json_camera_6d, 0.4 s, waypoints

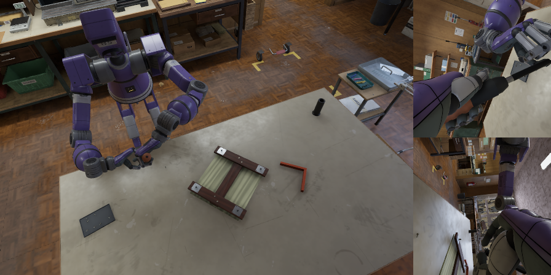R -286 115 1124, 84 41 35, 35 -91 23, 5, tips 17 32 107, 18 61 108, 6 44 74, -10 40 66. L -237 136 975, 9 97 21, 96 -14 24, 0, tips 65 -96 79, 21 -32 75, 6 -28 69, -11 -28 66. Base. Camera 1119, -5 -61 -79
{"right": {"position": [-0.286, 0.115, 1.124], "rotation": [-0.414, 0.076, 0.907, 0.348, -0.908, 0.235], "gripper": 0.005, "thumb": [0.017, 0.032, 0.107], "index": [0.018, 0.061, 0.108], "middle": [0.006, 0.044, 0.074], "ring": [-0.010, 0.040, 0.066]}, "left": {"position": [-0.237, 0.136, 0.975], "rotation": [-0.262, -0.177, 0.949, 0.961, -0.136, 0.240], "gripper": 0.000, "thumb": [0.065, -0.096, 0.079], "index": [0.021, -0.032, 0.075], "middle": [0.006, -0.028, 0.069], "ring": [-0.011, -0.028, 0.066]}, "base": [0.000, 0.000, 0.000]}

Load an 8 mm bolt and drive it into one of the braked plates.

{"right": {"position": [-0.314, 0.102, 1.114], "rotation": [-0.412, 0.071, 0.908, 0.362, -0.902, 0.235], "gripper": 0.004, "thumb": [0.017, 0.033, 0.106], "index": [0.018, 0.061, 0.108], "middle": [0.006, 0.044, 0.074], "ring": [-0.010, 0.040, 0.065]}, "left": {"position": [-0.225, 0.128, 0.955], "rotation": [-0.263, -0.162, 0.951, 0.959, -0.155, 0.239], "gripper": 0.000, "thumb": [0.064, -0.096, 0.080], "index": [0.021, -0.032, 0.071], "middle": [0.005, -0.030, 0.061], "ring": [-0.012, -0.031, 0.060]}, "base": [0.000, 0.000, 0.000]}
